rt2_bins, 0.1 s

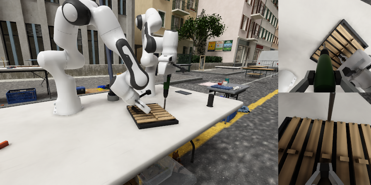R 417 6 40, 18 70 -69, 97 -24 1, 0. L 468 132 228, -1 -1 -100, 31 -95 0, 38. Camera 1008 -524 355, -76 61 -25, 62 78 2

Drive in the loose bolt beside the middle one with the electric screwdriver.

0 128 128 128 128 128 128 255 121 130 131 129 126 128 167
